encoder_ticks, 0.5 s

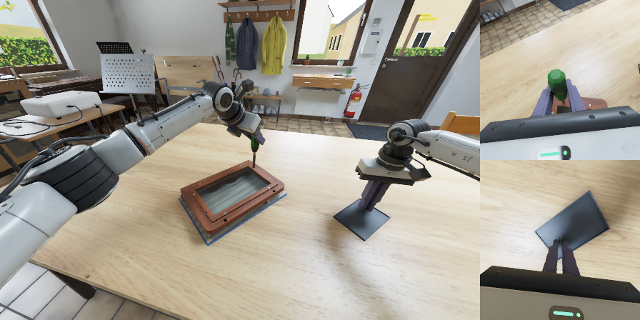R joints 89 53 -90 70 -90 89 -151, 545 -411 15, 0 -1 -100, 22 98 -1, 10. L joints 89 5 -71 52 72 -59 6, 722 -63 169, 55 -46 -70, -64 -77 0, 30. Torso joints 219. Base. Camera 159 0 448, 84 0 -55, 0 -100 0
3062,2650,1020,2840,1019,3062,333,10,3057,2101,1243,2635,2870,1379,2115,30,219,0,0,2048

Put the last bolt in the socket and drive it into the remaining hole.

3062,2652,1021,2841,1021,3061,331,1,3057,2101,1243,2635,2870,1379,2115,0,219,0,0,2048
